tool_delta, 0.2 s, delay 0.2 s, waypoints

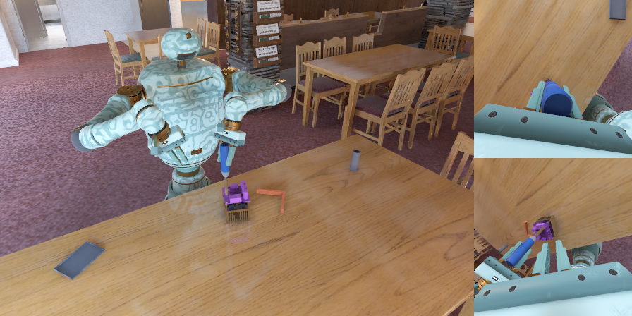R -198 574 937, 37 90 21, -91 40 -13, 13. L -57 629 1021, -22 94 -27, -77 0 64, 32. Base. Camera 930, -1 52 85, 100 2 0

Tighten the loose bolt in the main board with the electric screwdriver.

R500500501 L411511448500500499468 B500500500
